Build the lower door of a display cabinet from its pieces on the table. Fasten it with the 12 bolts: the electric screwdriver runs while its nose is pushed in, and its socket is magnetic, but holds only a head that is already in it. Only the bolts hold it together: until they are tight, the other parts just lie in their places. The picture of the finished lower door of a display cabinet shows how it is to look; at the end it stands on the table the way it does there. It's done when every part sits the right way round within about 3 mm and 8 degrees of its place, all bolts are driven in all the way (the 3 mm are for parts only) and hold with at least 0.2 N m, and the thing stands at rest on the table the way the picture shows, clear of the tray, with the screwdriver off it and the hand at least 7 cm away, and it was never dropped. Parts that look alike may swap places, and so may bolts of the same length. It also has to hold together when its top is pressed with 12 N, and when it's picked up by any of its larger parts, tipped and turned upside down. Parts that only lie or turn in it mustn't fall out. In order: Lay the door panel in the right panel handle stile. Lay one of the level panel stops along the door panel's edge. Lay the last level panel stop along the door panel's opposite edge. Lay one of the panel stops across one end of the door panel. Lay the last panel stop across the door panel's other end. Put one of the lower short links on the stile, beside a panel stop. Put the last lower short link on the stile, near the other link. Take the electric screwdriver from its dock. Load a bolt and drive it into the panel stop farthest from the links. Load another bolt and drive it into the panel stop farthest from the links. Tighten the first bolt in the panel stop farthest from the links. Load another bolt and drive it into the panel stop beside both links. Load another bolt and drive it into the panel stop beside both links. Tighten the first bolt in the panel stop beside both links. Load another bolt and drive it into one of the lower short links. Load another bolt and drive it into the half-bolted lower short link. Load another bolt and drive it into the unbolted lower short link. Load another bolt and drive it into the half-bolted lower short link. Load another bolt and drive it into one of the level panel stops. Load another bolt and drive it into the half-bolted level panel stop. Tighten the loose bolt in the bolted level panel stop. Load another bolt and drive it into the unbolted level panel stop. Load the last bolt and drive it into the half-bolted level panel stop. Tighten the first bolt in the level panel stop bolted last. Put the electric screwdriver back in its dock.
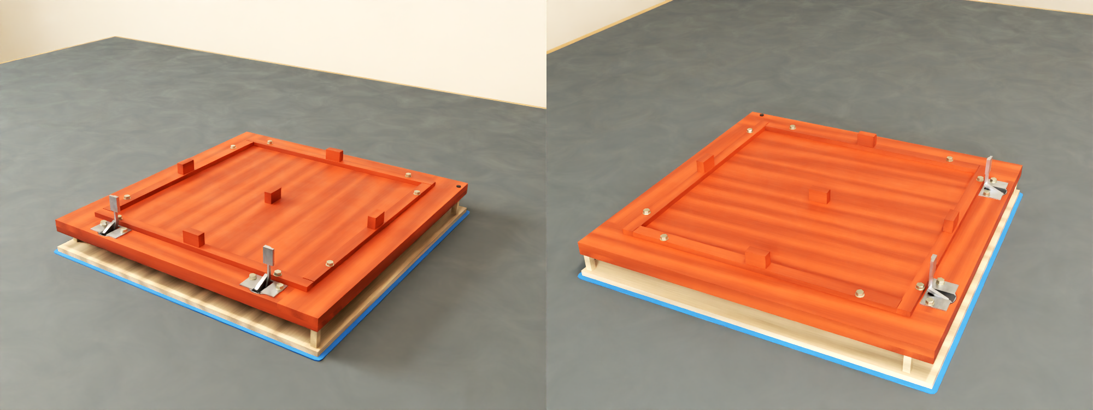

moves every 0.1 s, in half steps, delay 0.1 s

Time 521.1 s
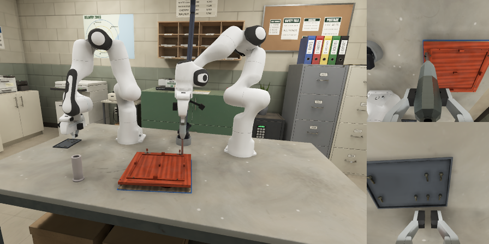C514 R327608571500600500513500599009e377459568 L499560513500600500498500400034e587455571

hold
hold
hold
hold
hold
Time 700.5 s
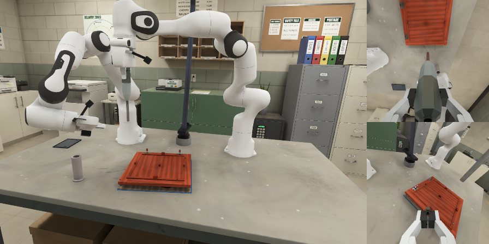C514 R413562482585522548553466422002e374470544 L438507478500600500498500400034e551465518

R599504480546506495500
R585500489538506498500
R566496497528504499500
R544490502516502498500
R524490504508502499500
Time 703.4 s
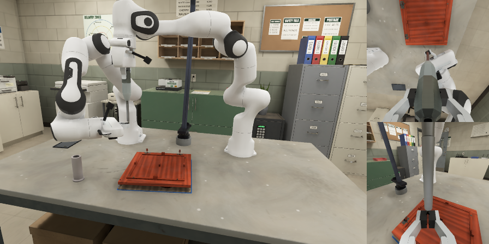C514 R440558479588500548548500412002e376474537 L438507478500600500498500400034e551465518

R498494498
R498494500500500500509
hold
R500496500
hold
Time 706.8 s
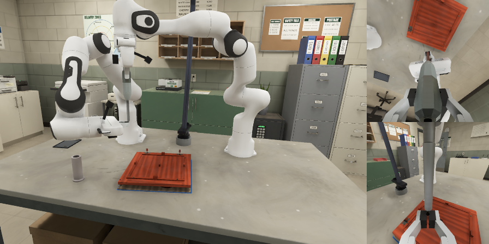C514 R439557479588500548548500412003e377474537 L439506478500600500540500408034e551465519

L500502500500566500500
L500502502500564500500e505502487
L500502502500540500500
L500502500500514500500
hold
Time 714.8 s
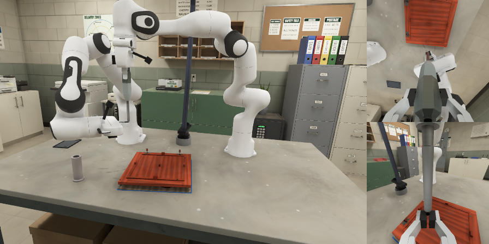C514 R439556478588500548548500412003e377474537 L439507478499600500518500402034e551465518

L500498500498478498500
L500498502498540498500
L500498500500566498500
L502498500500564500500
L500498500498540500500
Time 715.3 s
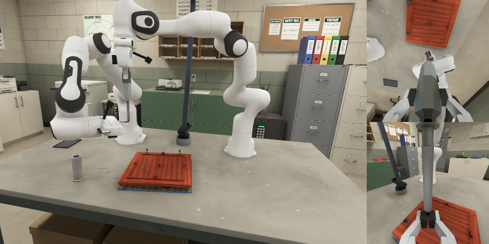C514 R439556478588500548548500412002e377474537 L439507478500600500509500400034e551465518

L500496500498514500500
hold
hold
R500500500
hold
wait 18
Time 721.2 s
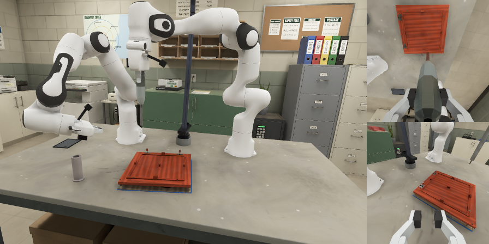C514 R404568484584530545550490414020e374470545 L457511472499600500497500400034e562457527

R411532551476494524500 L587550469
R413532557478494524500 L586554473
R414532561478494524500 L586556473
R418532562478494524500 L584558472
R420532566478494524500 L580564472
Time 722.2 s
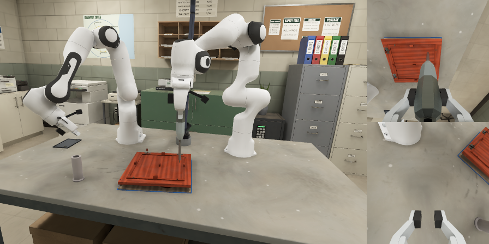C514 R360585517557576530565480427020e384458563 L498544458499600500497500400034e574452543

R436532581480490526500 L516536494
R436532583480490526500 L506522497
R438534585480492526500 L500508500
R442534586481492528500
R446534588483490528500
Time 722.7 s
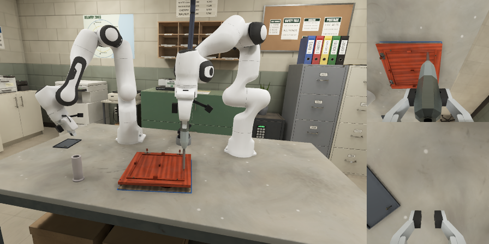C514 R343594539537591519575483436020e388455570 L501551457499600500498500400034e573452540

R449536590485490528500 L500498500
R451538591485490528500
R455538593483490528500
R463534588485490528500e461512534
R470532579488492523500
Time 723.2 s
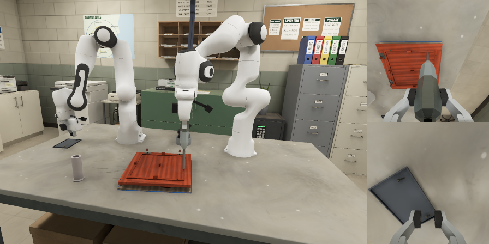C514 R329603563513599506583493445020e383456577 L501552457499600500498500400034e573452540

R478526560490494519500
R484518544493496513500
R493510527497498508500
hold
hold
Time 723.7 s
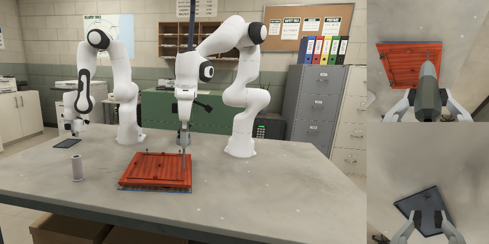C514 R325608575500600500586500450020e374459583 L501552457499600500498500400034e573452540

hold
R498500500
hold
R500500500
hold
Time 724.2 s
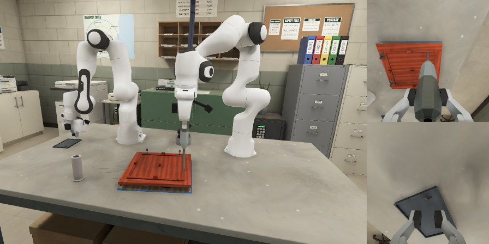C514 R324608575500600500586500449020e374459583 L501552457499600500498500400034e573452540

hold
hold
hold
hold
hold
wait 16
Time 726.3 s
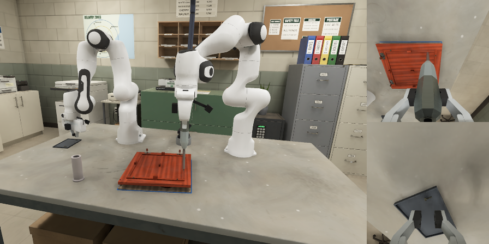C514 R324608575500600500586500449020e374459583 L501552457499600500498500400034e573452540

hold
hold
hold
hold
hold
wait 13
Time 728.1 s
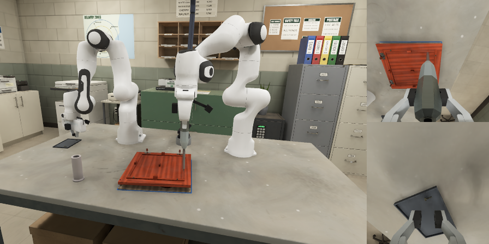C514 R324608575500600500586500449020e374459583 L501552457499600500498500400034e573452540

L500502500
L502508500
L504514500
L504514500
L504512500
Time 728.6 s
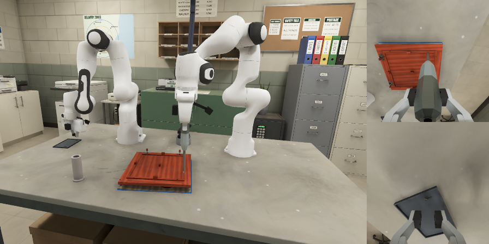C514 R324608575500600500586500449020e374459583 L502554457499600500498500400034e573452539

L502510500
L500510500
L500508500
hold
L500500500
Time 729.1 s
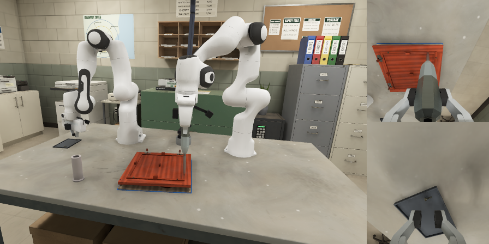C514 R324608575500600500586500449020e374459583 L502557457499600500498500400034e573453538

hold
hold
hold
hold
hold
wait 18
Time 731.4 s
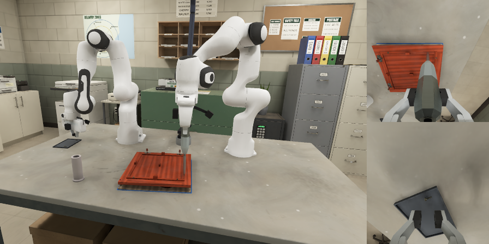C514 R324608575500600500586500449020e374459583 L502557457499600500498500400034e573453538

hold
hold
hold
hold
hold
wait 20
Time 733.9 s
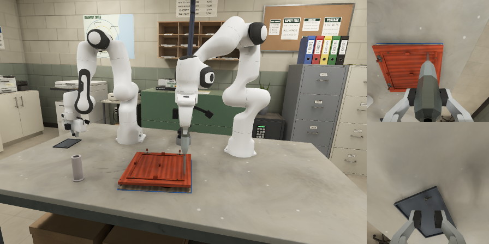C514 R324608575500600500586500449020e374459583 L502557457499600500498500400034e573453538

hold
hold
hold
hold
hold
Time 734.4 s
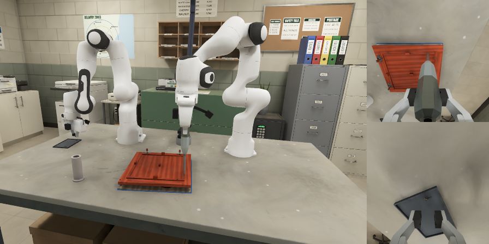C514 R324608575500600500586500449020e374459583 L502557457499600500498500400034e573453538

hold
L500500500
L500502498
L500504500
L500504500
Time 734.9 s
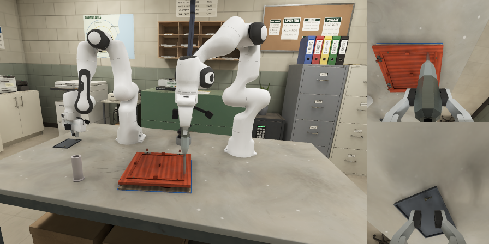C514 R324608575500600500586500449020e374459583 L502558457499600500498500400034e573453537

L500506500
L500506500
L500508500
L500508500
hold
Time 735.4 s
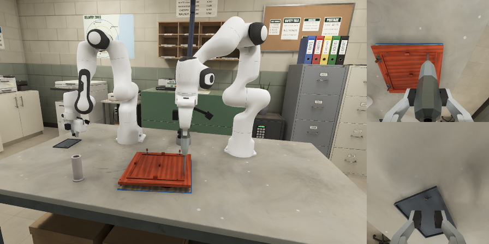C514 R324608575500600500586500449020e374459583 L502559457500600500498500400034e573453536

hold
hold
hold
hold
hold
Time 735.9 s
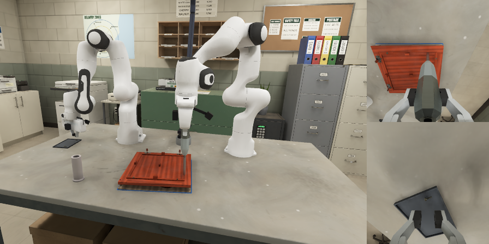C514 R324608575500600500586500449020e374459583 L502559457500600500498500400034e573453536

hold
hold
hold
hold
hold
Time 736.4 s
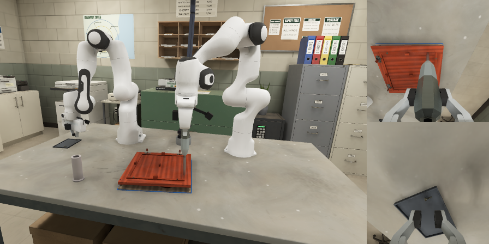C514 R324608575500600500586500449020e374459583 L502559457500600500498500400034e573453536

hold
hold
hold
hold
hold
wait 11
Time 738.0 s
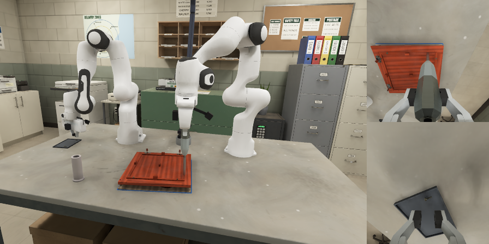C514 R324608575500600500586500449020e374459583 L502559457500600500498500400034e573453536

hold
hold
hold
hold
hold
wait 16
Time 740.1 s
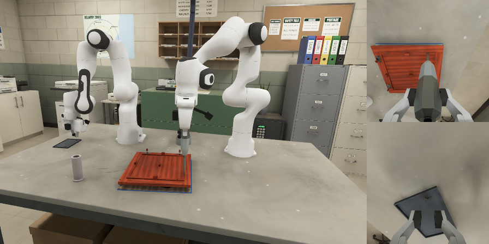C514 R324608575500600500586500449020e374459583 L502559457500600500498500400034e573453536

hold
hold
hold
hold
hold
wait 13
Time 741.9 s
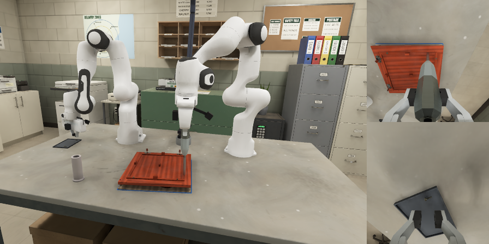C514 R324608575500600500586500449020e374459583 L502559457500600500498500400034e573453536

hold
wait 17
R500502500500500500504
R500508500500496500500
R500516500500490500500
R500524500500486500500
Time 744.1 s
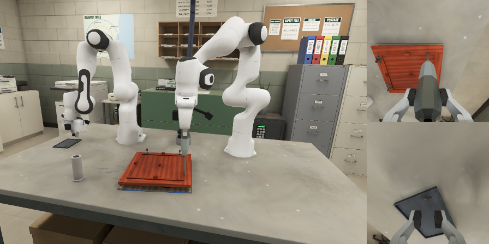C514 R324608575500600500587500450020e373459583 L502559457500600500498500400034e573453536

R500528500500486500497
R500524500
R500518500
R500510500500500502500
R500506502
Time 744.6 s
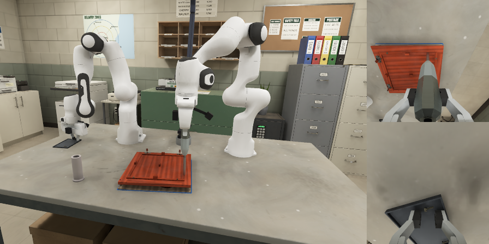C514 R324614575500600500591500458021e366464582 L502559457500600500498500400034e573453536

hold
hold
hold
hold
hold
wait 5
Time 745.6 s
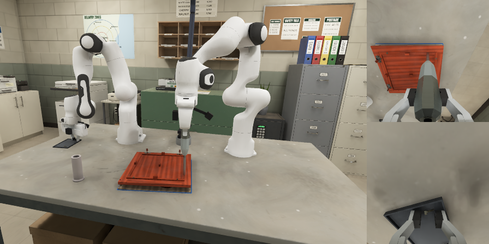C514 R324615575499600500591501458021e365464582 L502559457500600500498500400034e573453536

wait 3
R500500500500500500490
L500506502
L500508502
R500500498 L500510500
R500498496
R497498494
R495498490
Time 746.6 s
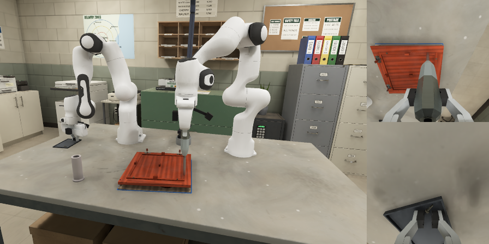C514 R324615575499600500591501458011e365464582 L502559457500600500498500400034e572453536

R502500502 L500498500500500500500
hold
hold
hold
hold
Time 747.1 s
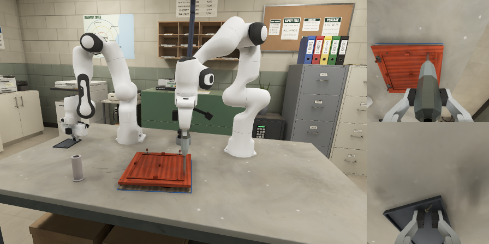C514 R324615575499600500591501458011e365464582 L502559457500600500498500400034e572453536

hold
hold
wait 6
R500498500
R500494500500496500500
R500490500500488500500
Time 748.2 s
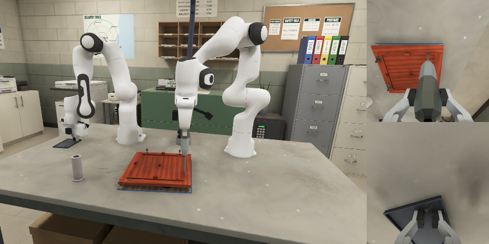C514 R324615575499600500591501458011e365464582 L502559457500600500498500400034e572453536

R500490500500480500500
R502494500500472500500
R502496500500468500500
R500496498500466500500
R500496498500464500500
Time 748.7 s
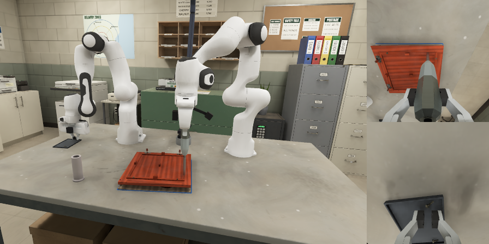C514 R325613575499600500598501480011e368463583 L502559457500600500498500400034e572453536

R500496500500466500500
R502496500500466500500
R502496500500466500500
R502496500500466498500
R502496500500466498500
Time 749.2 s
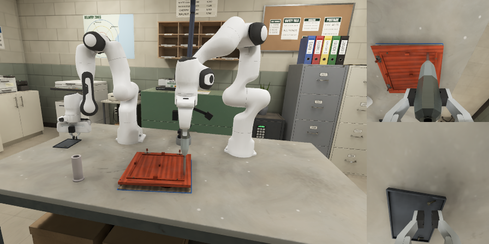C514 R325612575499600500599501513011e369462585 L502559457500600500498500400034e572453536

R502496498500466500500
R502496500500466500500
R500496500500466500500
R500496500500466500500
R502498500500466500500
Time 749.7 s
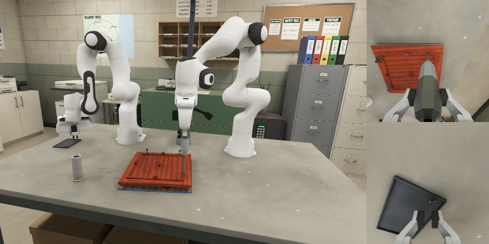C514 R325610574499600500590501544011e370461588 L502559457500600500498500400034e573453536

R502496498500466500500
R500496498500466500500
R500496500500466500500
R502498500500466498500
R502496500500466498500
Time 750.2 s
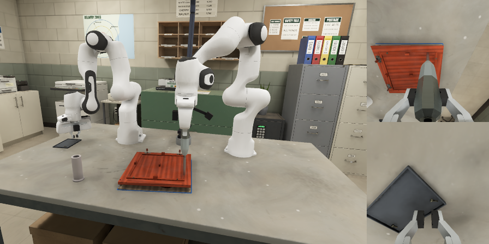C514 R326609574499600501571500571011e371461590 L502559457500600500498500400034e573453536

R502496500500466500500
R502496500500466500500
R502496498500466500500
R500496500500468500500
R500498500500472500500
